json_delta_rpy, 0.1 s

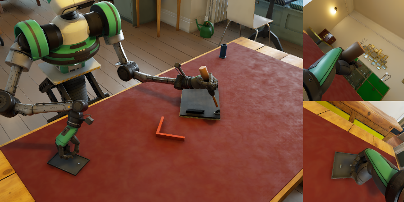R 490 -297 775, 22 0 -98, -2 -100 -1, 0, tips 18 38 106, 19 51 107, 7 44 70, -10 41 62, -21 39 57. L 699 321 977, 85 -50 18, -41 -83 -37, 0, tips 15 -49 121, 23 -43 123, 5 -46 123, -9 -33 64, -21 -36 65. Base. Camera 1409 -653 1720, -62 54 -58, 66 75 0

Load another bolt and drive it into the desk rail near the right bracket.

{}
